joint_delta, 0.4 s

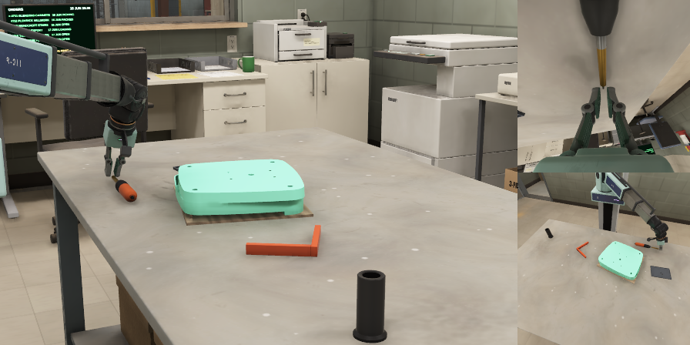R joints -49 77 134 134 22 -64 -45, 486 623 33, -12 41 -90, -99 3 14, 11. Torso joints 675. Base. Camera 43 -1250 473, 40 88 -23, 91 -42 -1

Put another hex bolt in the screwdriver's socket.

R498524488488411436543519
